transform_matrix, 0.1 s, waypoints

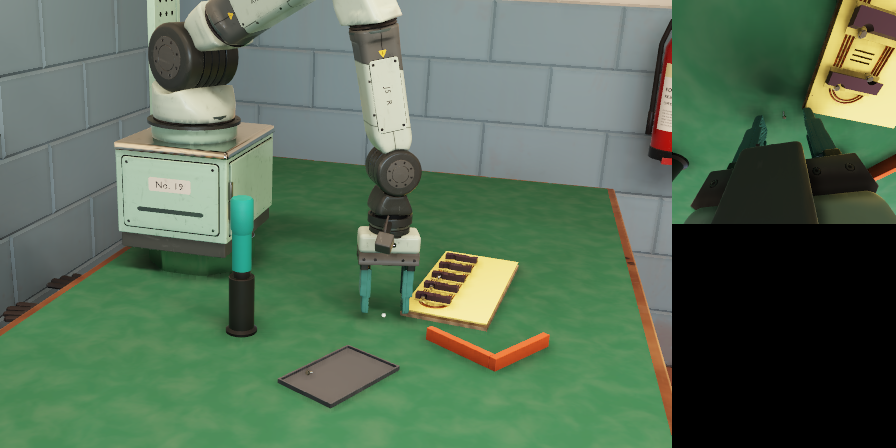R 380 -161 24, 0 -1 -100, 96 27 0, 54. Camera 577 -1386 552, -21 93 -31, 97 24 4
matrix: -0.274 0.962 0.000 0.380 0.962 0.274 -0.008 -0.161 -0.008 -0.002 -1.000 0.024; gripper: 0.054

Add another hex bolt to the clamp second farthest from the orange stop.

matrix: -0.266 0.964 0.003 0.379 0.964 0.266 -0.010 -0.161 -0.011 0.000 -1.000 0.021; gripper: 0.034
